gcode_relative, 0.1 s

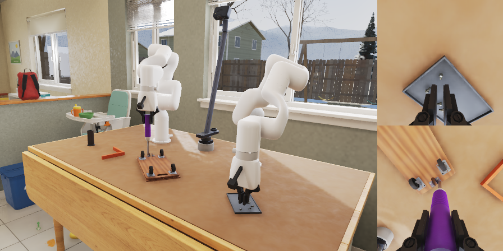R 360 -132 225, 1 -1 -100, 42 -91 1, 31. L 496 528 49, 0 0 -100, 3 -100 0, 9. Camera 1305 929 500, -76 -62 -21, -64 77 2

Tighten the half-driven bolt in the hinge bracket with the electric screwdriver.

T1 G91 G1 X0.0 Y-0.5 Z-1.5 A0.0 B0.0 C0.0 S0.0
T2 G91 G1 X0.0 Y0.0 Z0.0 A0.0 B0.0 C0.0 S9.4
